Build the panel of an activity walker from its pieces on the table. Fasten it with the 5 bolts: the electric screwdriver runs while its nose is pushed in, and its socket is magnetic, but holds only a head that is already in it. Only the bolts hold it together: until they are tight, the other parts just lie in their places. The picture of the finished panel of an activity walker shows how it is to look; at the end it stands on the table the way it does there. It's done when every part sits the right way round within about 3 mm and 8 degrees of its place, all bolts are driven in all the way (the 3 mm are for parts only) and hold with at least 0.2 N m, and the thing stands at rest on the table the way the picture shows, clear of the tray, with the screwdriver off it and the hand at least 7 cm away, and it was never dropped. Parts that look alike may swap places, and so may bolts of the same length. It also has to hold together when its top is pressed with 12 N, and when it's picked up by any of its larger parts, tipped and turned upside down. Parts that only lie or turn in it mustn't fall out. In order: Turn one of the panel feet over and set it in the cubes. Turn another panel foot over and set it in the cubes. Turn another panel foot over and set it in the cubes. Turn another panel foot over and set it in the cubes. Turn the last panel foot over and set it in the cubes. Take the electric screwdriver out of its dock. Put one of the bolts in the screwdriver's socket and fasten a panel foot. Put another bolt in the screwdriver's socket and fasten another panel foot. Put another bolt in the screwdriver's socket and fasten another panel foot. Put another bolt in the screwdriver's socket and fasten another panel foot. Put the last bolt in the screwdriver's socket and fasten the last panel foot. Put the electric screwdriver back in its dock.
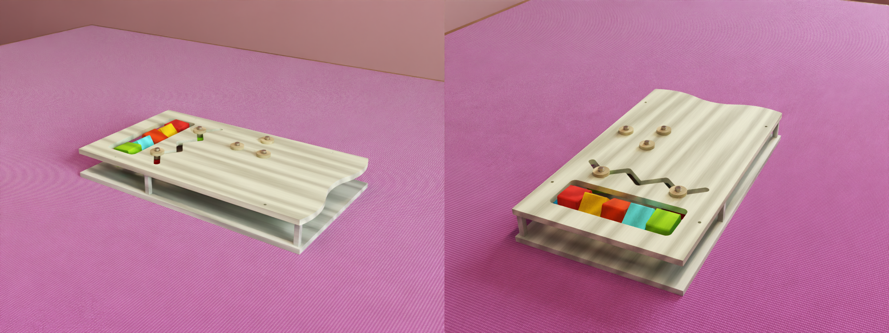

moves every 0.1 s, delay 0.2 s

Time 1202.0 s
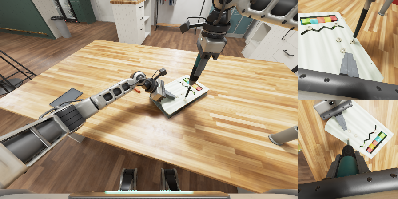C550 R545560336500600501517500598034e601515290 L532601338583556500500500400000e432575291 E500550

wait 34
R500501500
R500504500
R500506500
R500506501
R500506501
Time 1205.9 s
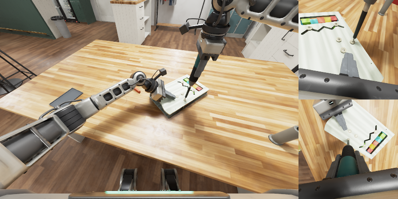C550 R545562336500600500517500598034e601516290 L532601338583556500500500400000e432575291 E500550

R500506501
hold
R501505501
R500505501
hold
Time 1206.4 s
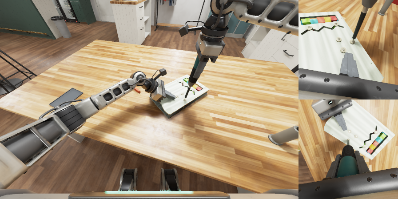C550 R545563336500600501517499599034e601517290 L532602338583556500500500400000e432575291 E500550

R499505500
R500505499
hold
R501505499
R502506499
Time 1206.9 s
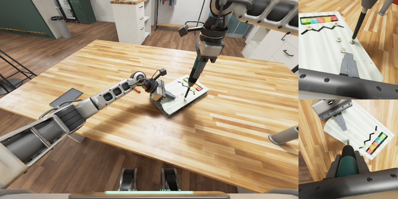C550 R545563336500600501517499599034e601517290 L532601338583556500500500400000e432575291 E500550

R502506500
hold
R500506502
R500506501
hold
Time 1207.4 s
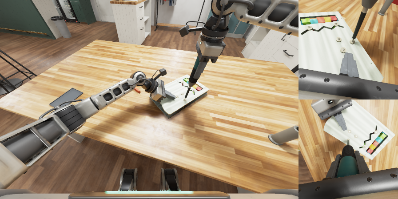C550 R545563336500600501517499599034e601517290 L532602338583556500500500400000e432575292 E500550

hold
hold
hold
hold
hold
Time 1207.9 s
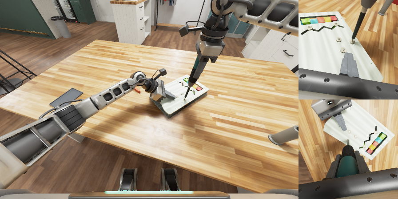C550 R545563336499600501517499599034e601517290 L532602338583556500500500400000e432575292 E500550

Re499529505
hold
hold
hold
hold
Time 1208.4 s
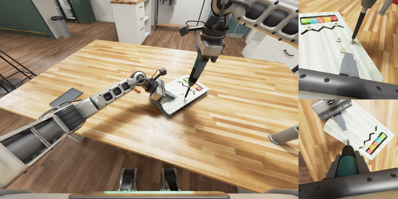C550 R545563336499600501517499599034e601523291 L532601338583556500500500400000e432575291 E500550

R501506501
R500506501
hold
R499507500
R499506499
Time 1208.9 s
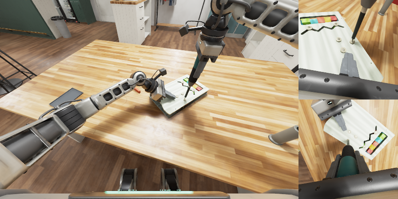C550 R545563337500600501517499598034e600523292 L532601338583556500500500400000e432574292 E500550

R500507498
hold
R502506499
R502506499
hold
